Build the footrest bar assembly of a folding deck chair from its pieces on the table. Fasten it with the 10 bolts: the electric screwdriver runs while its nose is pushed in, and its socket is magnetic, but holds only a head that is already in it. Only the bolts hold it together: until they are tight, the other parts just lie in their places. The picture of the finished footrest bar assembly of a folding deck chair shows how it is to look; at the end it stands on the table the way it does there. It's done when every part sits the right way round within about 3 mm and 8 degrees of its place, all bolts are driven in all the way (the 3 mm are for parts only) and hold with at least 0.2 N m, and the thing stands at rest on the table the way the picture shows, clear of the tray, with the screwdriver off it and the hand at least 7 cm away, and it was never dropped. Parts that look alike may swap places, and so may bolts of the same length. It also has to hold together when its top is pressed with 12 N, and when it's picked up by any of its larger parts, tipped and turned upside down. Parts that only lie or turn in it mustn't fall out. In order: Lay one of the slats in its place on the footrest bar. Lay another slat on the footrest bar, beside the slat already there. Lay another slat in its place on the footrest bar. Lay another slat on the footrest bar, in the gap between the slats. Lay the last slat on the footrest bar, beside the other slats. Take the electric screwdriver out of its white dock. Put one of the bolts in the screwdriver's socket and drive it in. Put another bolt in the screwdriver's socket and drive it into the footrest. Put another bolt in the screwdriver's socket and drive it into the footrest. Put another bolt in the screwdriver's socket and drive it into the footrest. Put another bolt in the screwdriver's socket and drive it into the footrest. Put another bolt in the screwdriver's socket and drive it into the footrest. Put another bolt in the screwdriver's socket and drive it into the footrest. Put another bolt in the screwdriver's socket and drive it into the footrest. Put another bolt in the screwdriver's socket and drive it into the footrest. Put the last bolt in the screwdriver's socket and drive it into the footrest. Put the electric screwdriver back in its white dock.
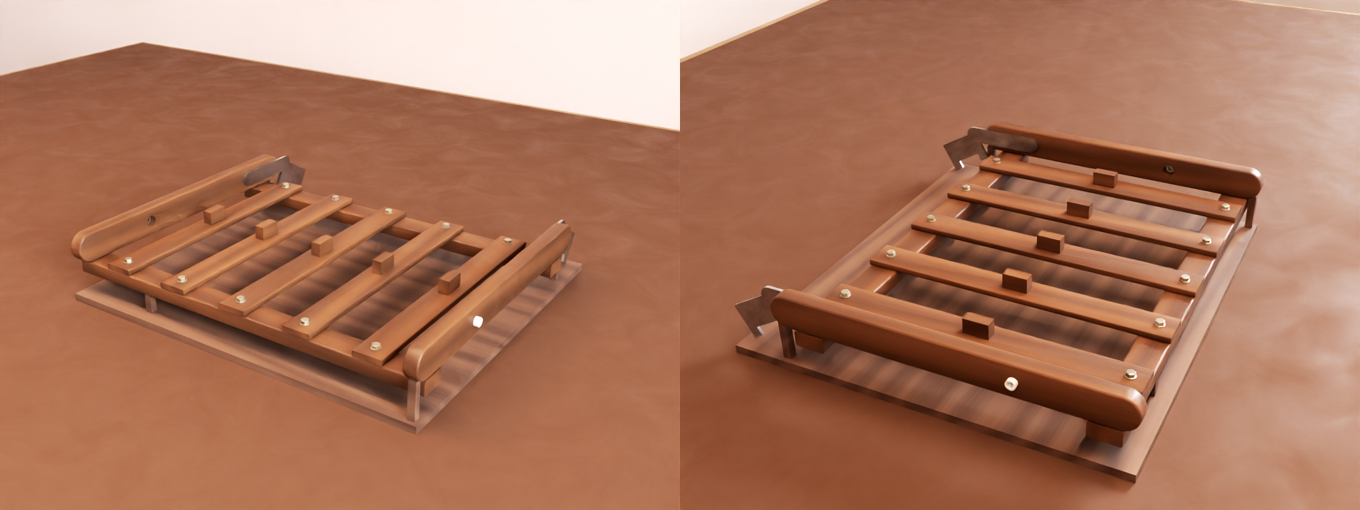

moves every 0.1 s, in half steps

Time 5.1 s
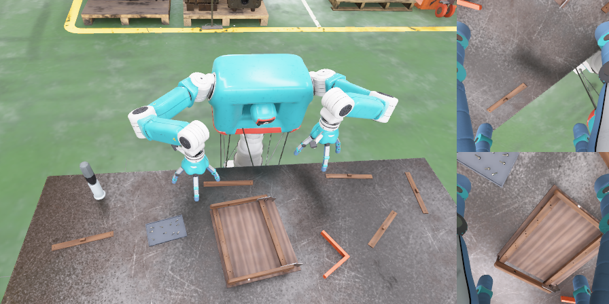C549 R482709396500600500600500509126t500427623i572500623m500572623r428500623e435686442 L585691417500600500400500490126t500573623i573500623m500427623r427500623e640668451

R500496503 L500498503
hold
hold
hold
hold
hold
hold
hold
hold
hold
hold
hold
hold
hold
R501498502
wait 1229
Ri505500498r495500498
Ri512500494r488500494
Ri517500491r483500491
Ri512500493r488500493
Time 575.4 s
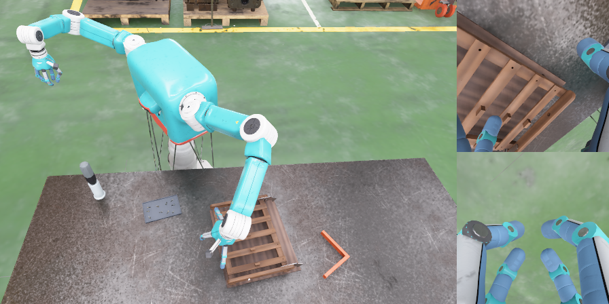C549 R312711528499600500403499478026t500480623i520500623m500520623r480500623e324677597 L500743363477593528404481481100t500557623i596500608m500444623r408500612e531667413

L409480541519504521500
L411480540519504521500
L410480539519504521500
L412484538519504521500
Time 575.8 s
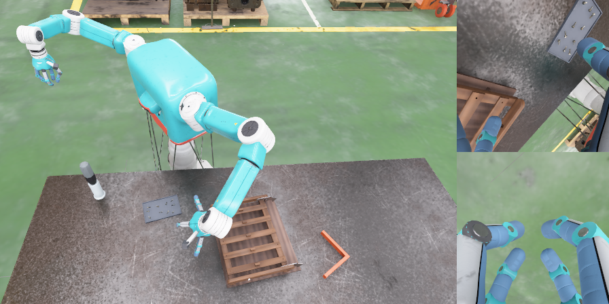C549 R312711528499600500403499478026t500480623i520500623m500520623r480500623e324677597 L479739372464584541407469481100t500557623i596500608m500443623r408500612e529669410

L412488535519506521500
L412492535520504522500
L410494539520504522500
L409496541518504522500
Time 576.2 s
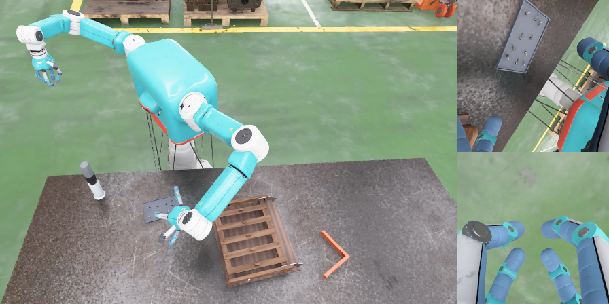C549 R312711528499600500403499478026t500480623i520500623m500520623r480500623e324677597 L459737380453570555412458479100t500557623i596500608m500443623r408500612e524672404

L409498541518502522500
L411498540518502522500
L411498540518502522500
L408500540518502522500
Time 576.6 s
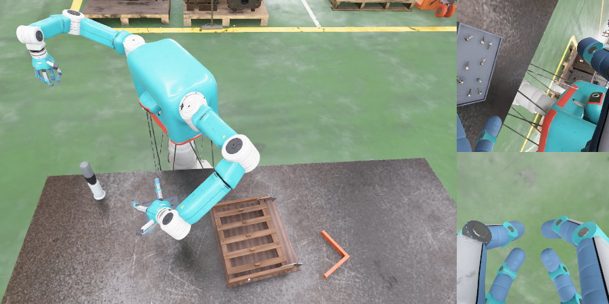C549 R312711528499600500403499478026t500480623i520500623m500520623r480500623e324677597 L438737389445553564419447474100t500557623i596500608m500443623r408500612e517676398

L408502540518502522500e448524468
L411500540518502522500
L414498541518502522500
L415502540518502522500
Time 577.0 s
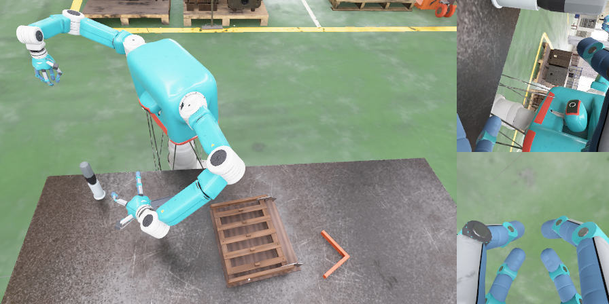C549 R312711528499600500403499478026t500480623i520500623m500520623r480500623e324677597 L418737398439534571428438468100t500557623i596500608m500443623r408500612e505682391

L412506538518500522500
L410508539518500522500e431546478
L409510544518500522500
L413506544517500520500
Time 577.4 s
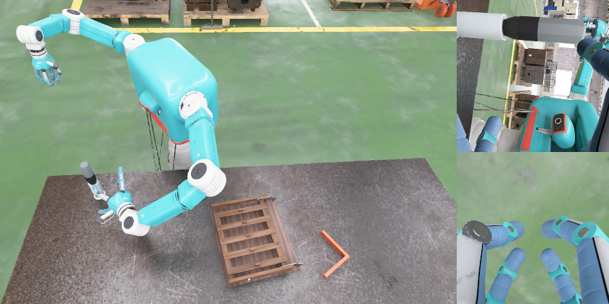C549 R312711528499600500403499478026t500480623i520500623m500520623r480500623e324676597 L398739406436514575439432460100t500557623i596500608m500443623r408500612e490693386

L419504542514500517500
L433502537509498513500e446536499
L449502536506498508500
L466500529503500505500
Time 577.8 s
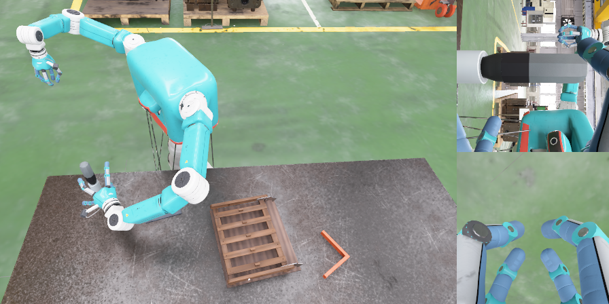C549 R312711528499600500403499478026t500480623i520500623m500520623r480500623e324676597 L382740414435501576446429454100t500557623i596500608m500443623r408500612e478702385

L482500520
L494498512
hold
L501496502
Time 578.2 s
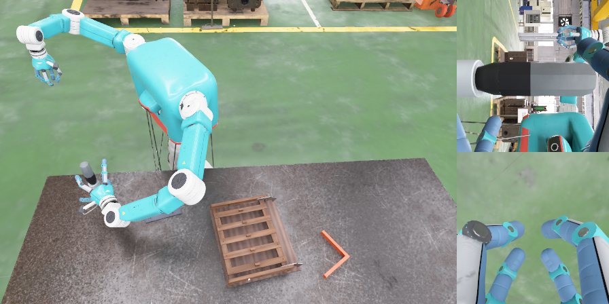C549 R312711528499600500403499478026t500480623i520500623m500520623r480500623e324676597 L380741417435500576446429454100t500557623i596500608m500443623r408500612e476703386

hold
hold
hold
hold
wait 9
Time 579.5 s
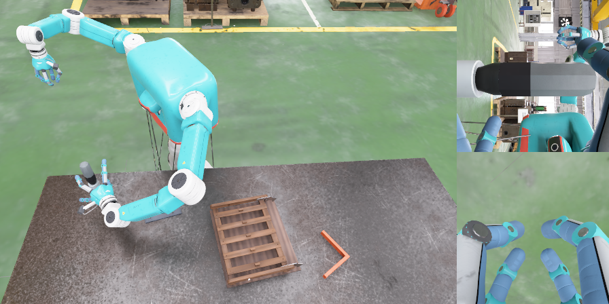C549 R312711528499600500403499478026t500480623i520500623m500520623r480500623e324676597 L380741417435500576446429454100t500557623i596500608m500443623r408500612e476703386

hold
hold
hold
hold
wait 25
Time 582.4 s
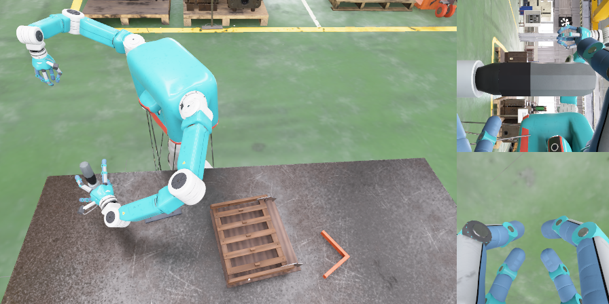C549 R312711528499600500403499478026t500480623i520500623m500520623r480500623e324676597 L380741417435500576446429454100t500557623i596500608m500443623r408500612e476703386

hold
L499496506
L492496513
L483496524
L470496538
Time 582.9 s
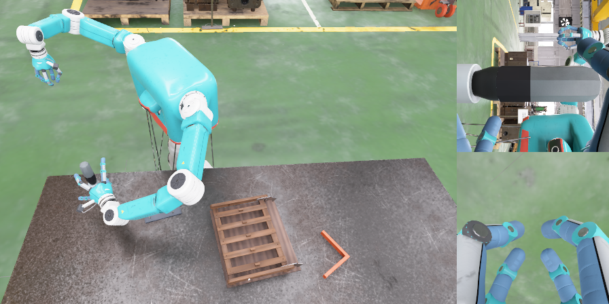C549 R312711528499600500403499478026t500480623i520500623m500520623r480500623e324676597 L378741420435500576446429454100t500557623i596500608m500443623r408500612e475704386

L464496547
L463496548
L467496543
L475496534
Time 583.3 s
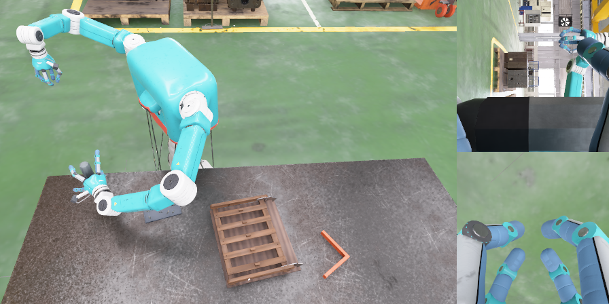C549 R312711528499600500403499478026t500480623i520500623m500520623r480500623e324676597 L369741429435500576446429454100t500557623i596500608m500443623r408500612e468707387

L484498526
L490496517e487498502
L496496508
hold
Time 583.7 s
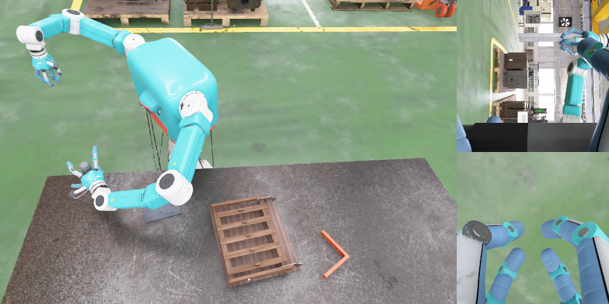C549 R312711528499600500403499478026t500480623i520500623m500520623r480500623e324676597 L366741433435500576446429454100t500557623i596500608m500443623r408500612e466707387

L501496502
L501496502
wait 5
Lt500498501i497500503m500502500r499500499
Lt500488504i476500512m500514496r520500509
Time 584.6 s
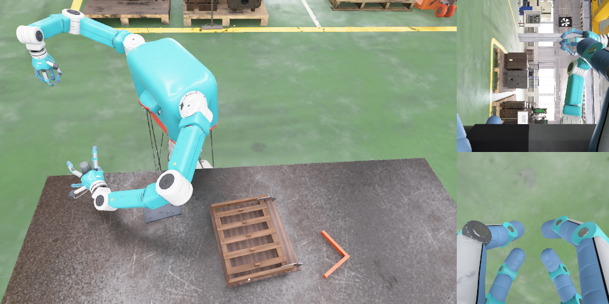C549 R312711528499600500403499478026t500480623i520500623m500520623r480500623e324676597 L366741433435500576446429454098t500556623i595500609m500444623r409500613e465707387

Lt500467506i448500507m500529485r552500504
Lt500453502i433500487m500532474r567500483
Lt500459497i447500475m500523475r552500469
Lt500472494i473500477
